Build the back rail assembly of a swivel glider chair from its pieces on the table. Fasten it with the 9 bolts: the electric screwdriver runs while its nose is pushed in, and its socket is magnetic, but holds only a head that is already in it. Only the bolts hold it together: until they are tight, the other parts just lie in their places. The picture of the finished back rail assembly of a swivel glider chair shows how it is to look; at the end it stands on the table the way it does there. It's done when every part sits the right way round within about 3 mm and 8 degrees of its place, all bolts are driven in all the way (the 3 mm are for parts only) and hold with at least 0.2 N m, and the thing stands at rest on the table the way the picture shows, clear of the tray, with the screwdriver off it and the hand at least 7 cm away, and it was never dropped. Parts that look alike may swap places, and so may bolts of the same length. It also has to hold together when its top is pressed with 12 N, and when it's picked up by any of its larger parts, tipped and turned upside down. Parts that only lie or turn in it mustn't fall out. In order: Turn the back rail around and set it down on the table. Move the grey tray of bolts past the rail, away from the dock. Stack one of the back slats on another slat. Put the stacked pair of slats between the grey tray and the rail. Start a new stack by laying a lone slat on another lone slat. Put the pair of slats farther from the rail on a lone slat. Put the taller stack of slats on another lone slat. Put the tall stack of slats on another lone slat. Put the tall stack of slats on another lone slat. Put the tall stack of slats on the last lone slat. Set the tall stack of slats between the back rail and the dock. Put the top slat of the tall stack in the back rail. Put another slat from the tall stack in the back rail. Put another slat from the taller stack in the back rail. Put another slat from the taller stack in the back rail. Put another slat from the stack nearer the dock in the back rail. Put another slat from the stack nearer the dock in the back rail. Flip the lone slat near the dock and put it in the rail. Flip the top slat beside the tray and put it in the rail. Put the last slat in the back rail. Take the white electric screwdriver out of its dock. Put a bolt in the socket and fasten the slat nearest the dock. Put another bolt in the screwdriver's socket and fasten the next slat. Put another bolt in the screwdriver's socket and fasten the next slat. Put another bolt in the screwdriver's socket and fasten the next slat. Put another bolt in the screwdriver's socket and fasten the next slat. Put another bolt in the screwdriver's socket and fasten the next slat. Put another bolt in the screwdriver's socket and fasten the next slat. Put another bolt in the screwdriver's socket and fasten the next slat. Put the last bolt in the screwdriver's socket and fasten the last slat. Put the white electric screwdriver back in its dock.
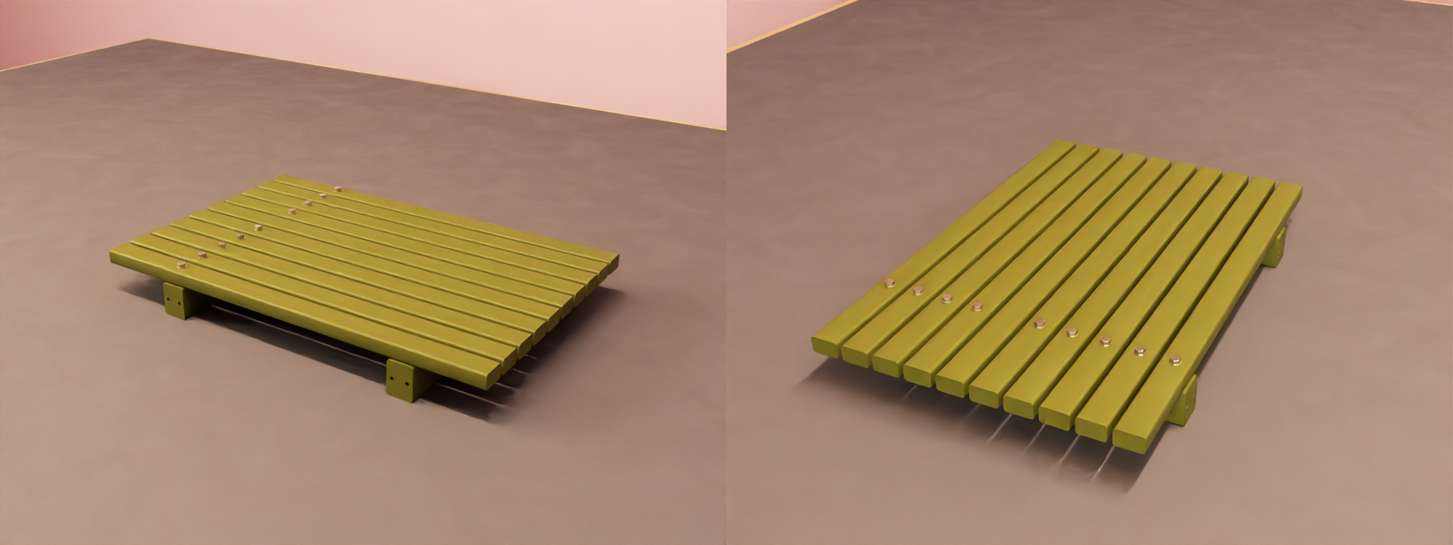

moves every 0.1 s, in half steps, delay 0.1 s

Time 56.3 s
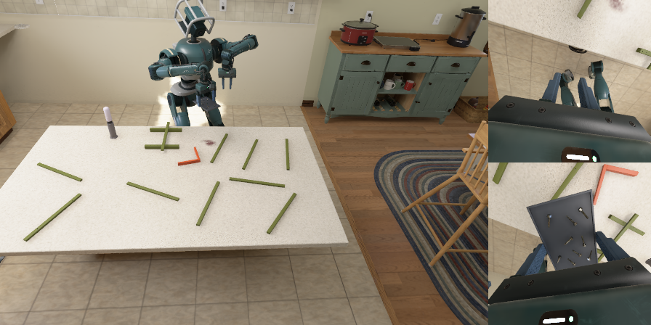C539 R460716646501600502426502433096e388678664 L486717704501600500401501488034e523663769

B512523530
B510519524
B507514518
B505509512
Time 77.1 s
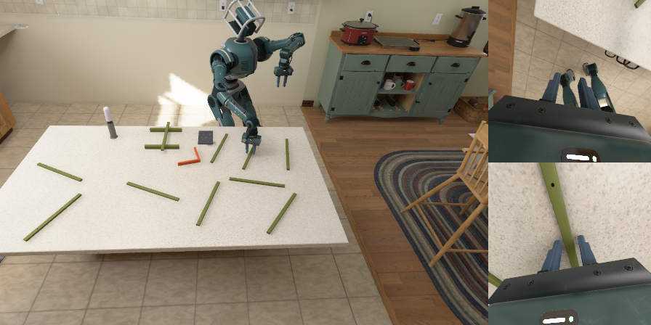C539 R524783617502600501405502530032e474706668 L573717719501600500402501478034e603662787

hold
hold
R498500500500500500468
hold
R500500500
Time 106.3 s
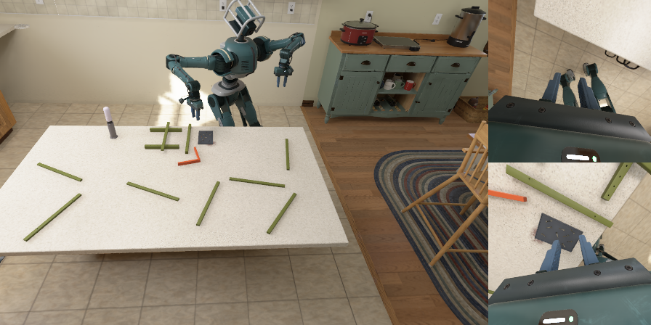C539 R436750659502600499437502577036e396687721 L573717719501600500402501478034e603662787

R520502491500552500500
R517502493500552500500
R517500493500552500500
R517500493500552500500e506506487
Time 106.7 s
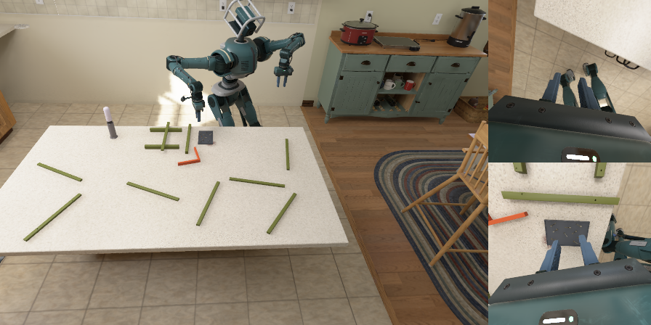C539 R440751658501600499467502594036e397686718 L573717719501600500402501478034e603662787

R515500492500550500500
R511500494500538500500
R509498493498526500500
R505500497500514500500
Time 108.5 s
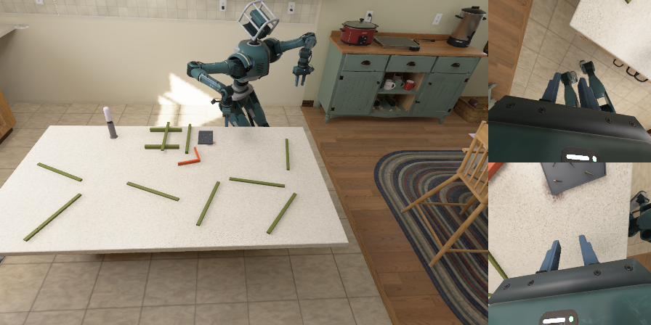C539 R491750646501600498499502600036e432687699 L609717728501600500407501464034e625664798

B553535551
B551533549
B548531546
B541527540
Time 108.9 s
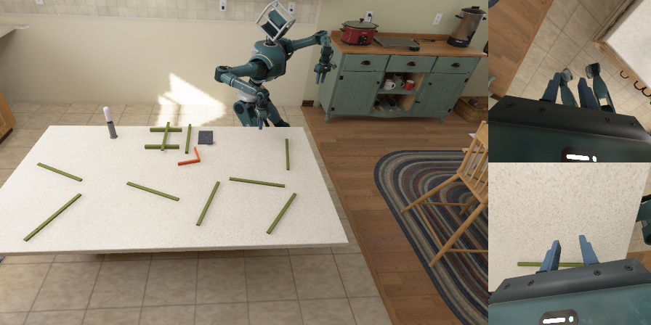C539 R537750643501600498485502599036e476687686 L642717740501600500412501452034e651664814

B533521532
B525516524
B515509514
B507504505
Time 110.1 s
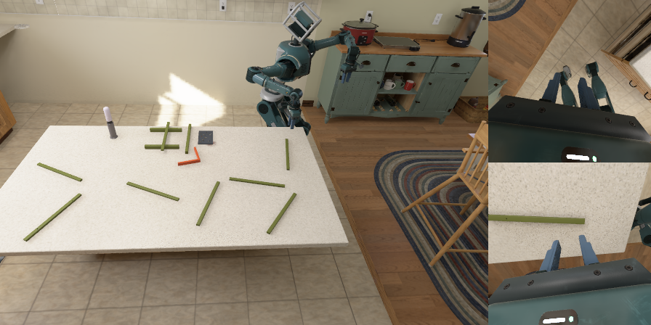C539 R587750648502600498484502599036e524687690 L691717747501600501413501450034e696664822

B555527470
B551525472
B544521476
B536517481
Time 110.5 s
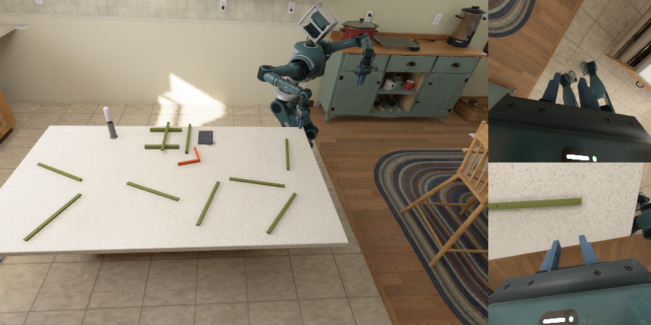C539 R600750650501600498492502600036e542687697 L711717740501600501409501458034e725664813

B527513486
B516508491
B507503495
B507502492
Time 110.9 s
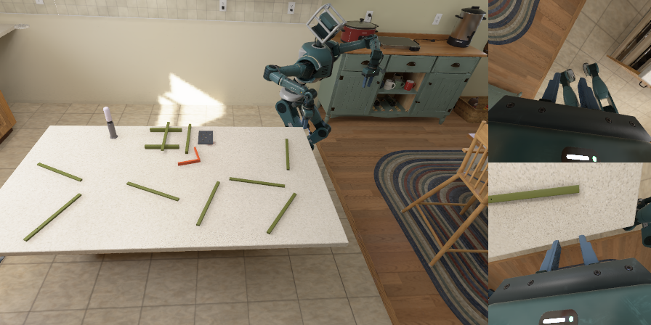C539 R607750650501600498496502600036e551687699 L722718734501600500408501462034e739664807

B518504482
B532507469
B543510459
B551512451
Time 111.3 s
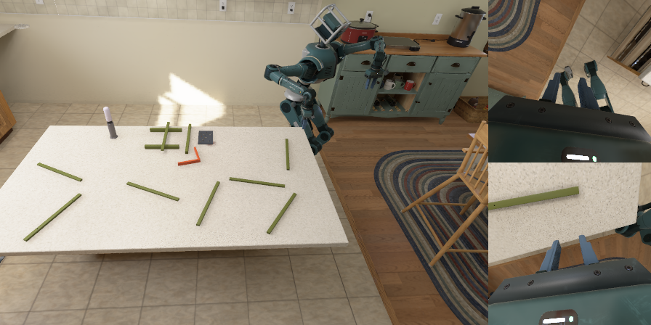C539 R606750649501600498503502600036e553687702 L726717725501600500405501468034e747664798

B557513445
B560513442
B561513441
B560512441
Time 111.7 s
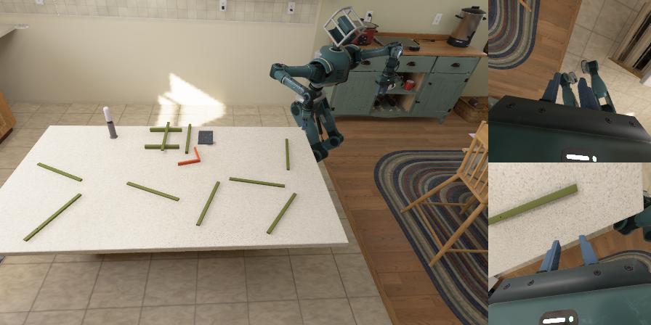C539 R605750646501600498520502598036e562687707 L737717701501600500401501485034e769664771

B555511446
B549510452
B540509461
B529507471
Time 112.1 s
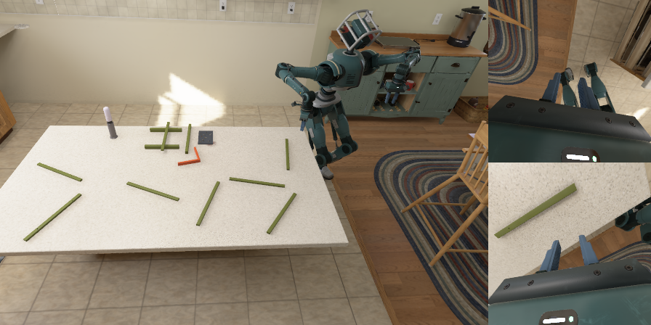C539 R604751644500600498536502593036e571687711 L743717677501600500400501501034e786664739

B518505482
B508502492
B508500492
B517500481
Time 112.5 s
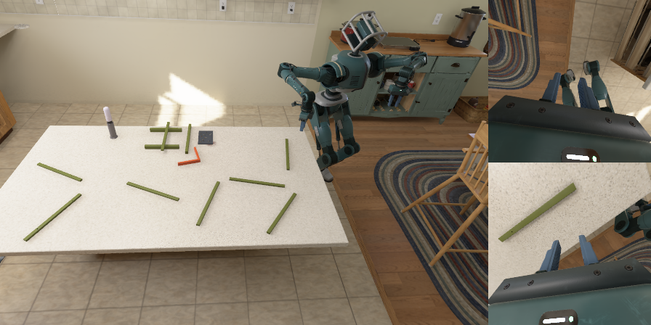C539 R603751643500600498540502592036e575687712 L744717669501600500400501506034e791664727

B530500467
B542500456
B552500447
B558499440
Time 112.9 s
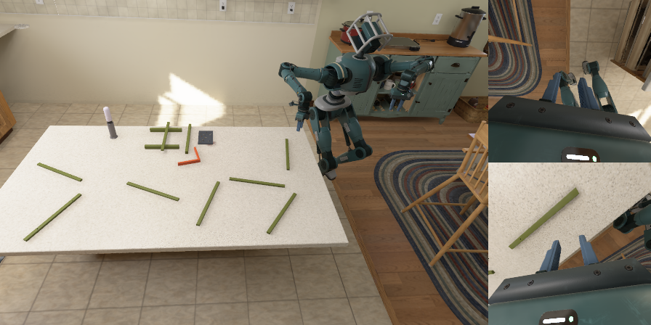C539 R598750642500600497550502587036e577687713 L740717652501600499401501517034e794664708

B562498435
B563498432
B561498435
B559498437
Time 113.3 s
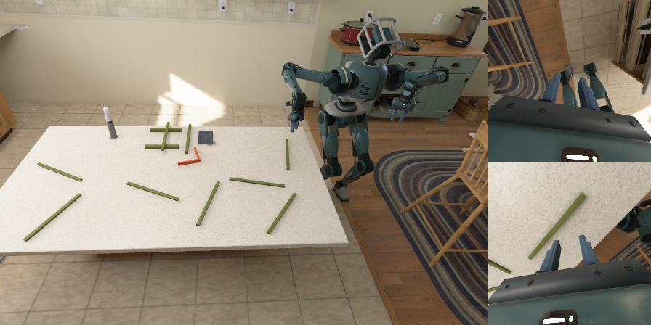C539 R588750639499600498566502575036e582687713 L730717620501600499407501536034e793664666

B552499445
B544499453
B533499464
B522500475
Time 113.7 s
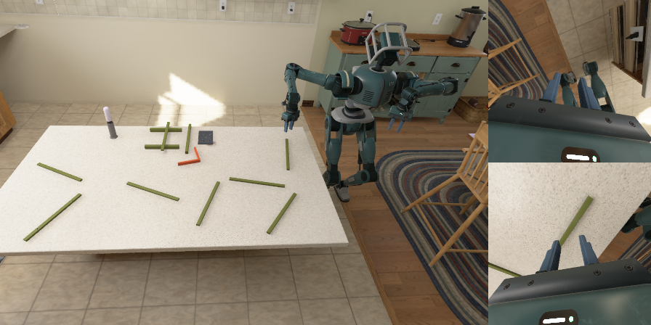C539 R580751638499600498578502563036e586687712 L717717597501600499414501551034e786664629

B510500488
B506501494
B512503491
B525505481
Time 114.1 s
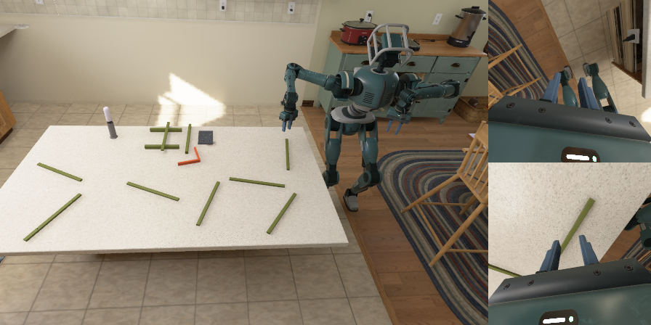C539 R578750639499600498580502560036e587687712 L713717592501600499416501554034e783664619

B537506471
B547507464
B555509458
B560509454
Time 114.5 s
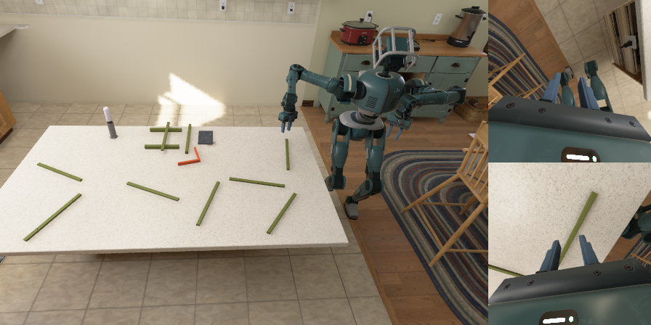C539 R577750634499600498585502552036e592687708 L707717575501600499422502562034e779664599

B562509451
B563509451
B560509453
B556508456
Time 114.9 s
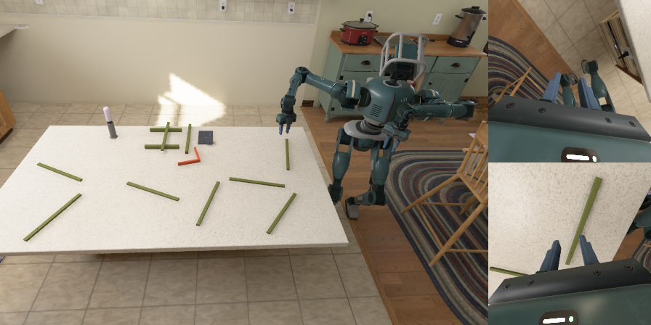C539 R573751628498600498592502539036e599687699 L693717550501600499432501573034e768664563

B550508460
B541507467
B532505475
B521503483
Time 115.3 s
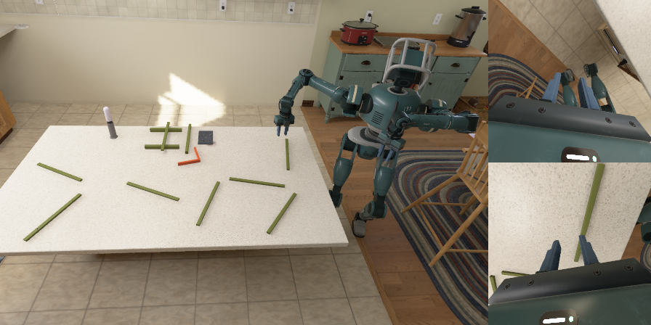C539 R570750624498600498596502528036e604687690 L680717532501600499441501580034e755664535

B509502492
hold
hold
hold
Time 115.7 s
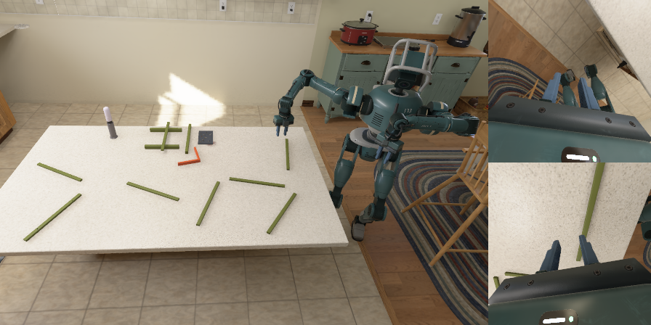C539 R569750624498600498597502526036e605687688 L677717530501600499442501582034e751664528

hold
hold
hold
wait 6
B506503495
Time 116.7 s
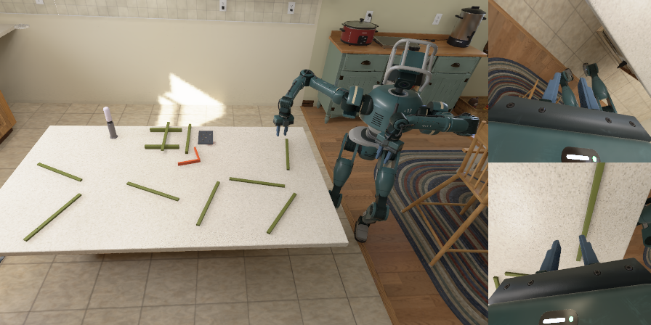C539 R569750624498600498597502526036e605687688 L677717530501600499442501582034e751664528

B516509486
B527516476
B537521468
B545525461
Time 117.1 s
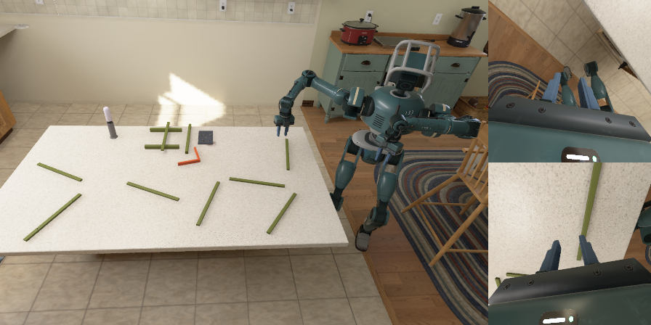C539 R570751623498600498597502523036e609687686 L675717526501600499445502583034e749664520

B550528456
B553529453
B554529453
B552528454
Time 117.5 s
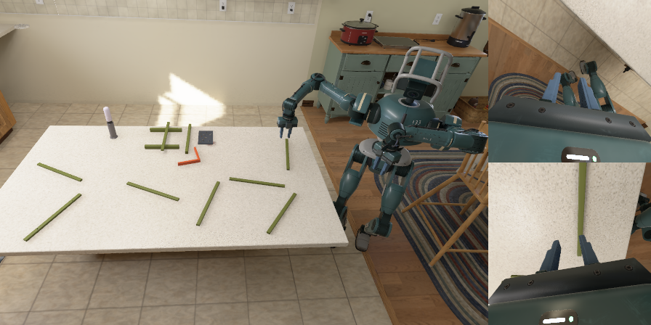C539 R575750617498600499600502509036e621687675 L665717507500600499457501590034e738664492

B548527457
B541523464
B533518471
B523513479
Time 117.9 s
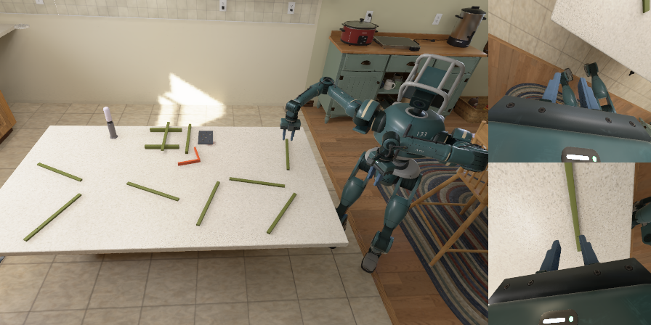C539 R578750612498600499600502497036e632687663 L654717492500600499468501595034e723664467

B512507489
hold
hold
hold
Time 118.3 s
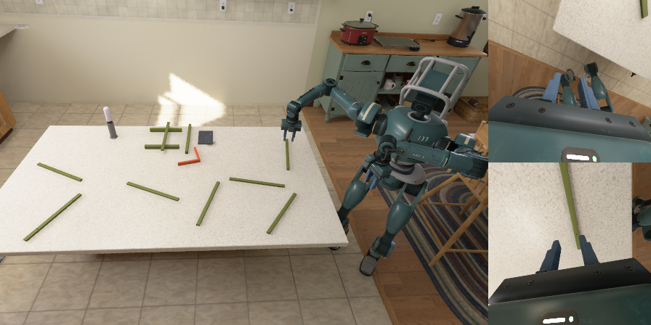C539 R579750610498600499600502492036e634687659 L648717486500600499473501596034e718664459

hold
hold
hold
hold
hold
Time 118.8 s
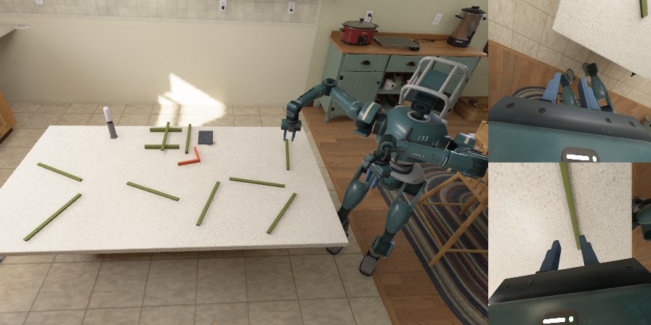C539 R579750611498600499600502492036e634687660 L649717486500600499473501596034e718664460

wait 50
R502506502500500500503
R503518509
R507538517500500500503
R514560527
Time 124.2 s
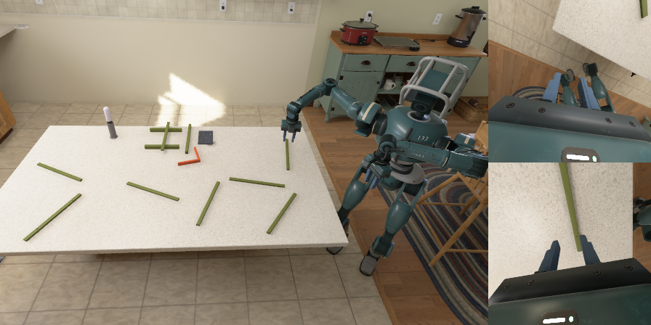C539 R579753612498600499600502492042e635687660 L649717486500600499473501596034e718664460

R517572531500502500500
R517578535
R513578533500500500490e502508502
R508574524
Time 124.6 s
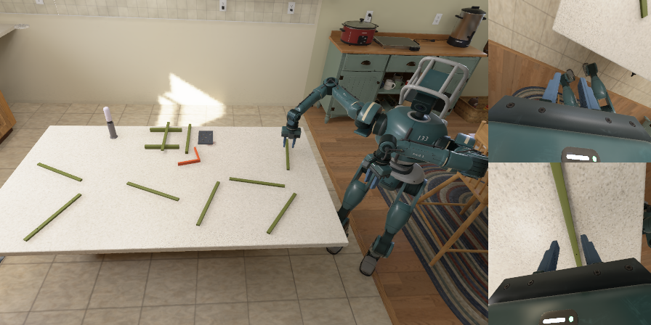C539 R582770619498600499600502491041e637686661 L649717486500600499473501596034e718664460

R504560513
R503548507
R502532500
R500518500
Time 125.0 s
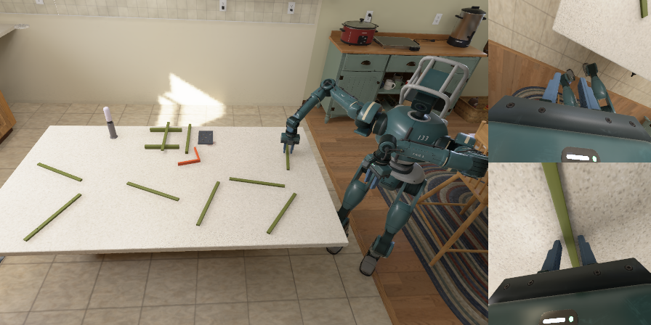C539 R583782621498600499600502491032e634688660 L649717486500600499473501596034e718663459

R500508500
hold
hold
R500500500500502500468
hold
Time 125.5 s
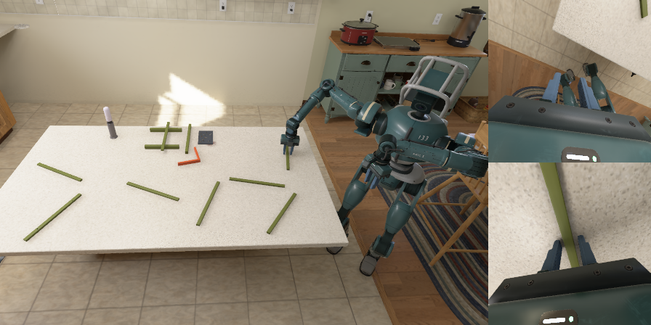C539 R583784621498600499600502491032e633688659 L649717486500600499473501596034e718663459

hold
hold
hold
hold
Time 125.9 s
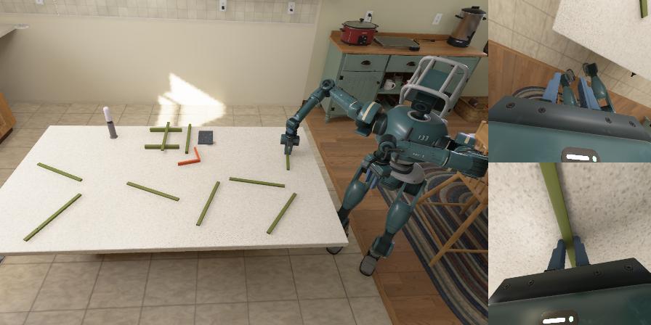C539 R583784621498600499599502490017e633688659 L649717486500600499473501596034e718663459

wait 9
R500496500
R500488500
R500474498502498500500
R497452491502492500500
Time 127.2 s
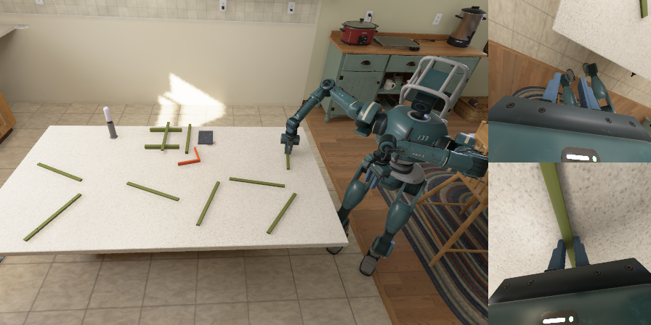C539 R583782621498600499600502490017e634688659 L648717486500600499473501596034e718663459

R493438481500484500500e513500506
R486450459498470500500
R479468440500456500500
R479482428500448498500
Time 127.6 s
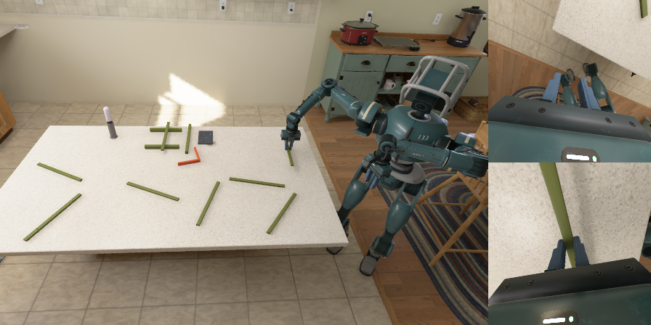C539 R581771615498600499600502508017e635687660 L649717486500600499473501596034e718663459

R482486426500446498500
R480484426500444500500
R480484426500444502500e453520468
R479484428500446500500
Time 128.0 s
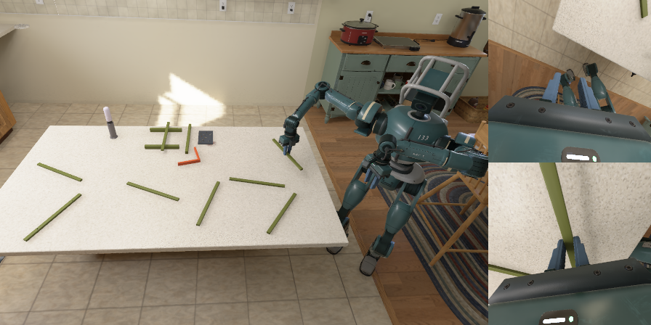C539 R577768599499600499587502549017e624690654 L649717486500600499473501596034e718663459

R479484428498446500500
R480484426498446500500
R482484426500446500500
R480484424500446500500
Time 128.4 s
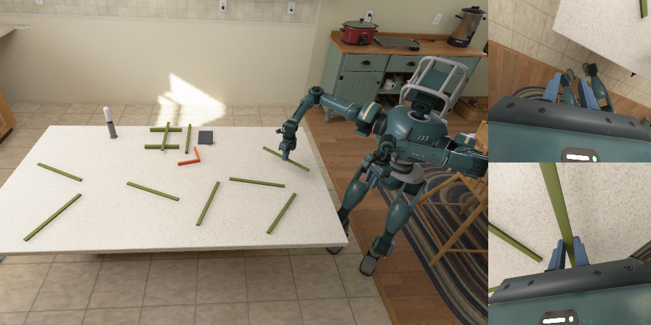C539 R572764583500600498560502580017e613694645 L649717486500600499473501596034e718663459

R480486426500446500500
R480484426500446502500
R478482423500446502500
R478482423500446500500
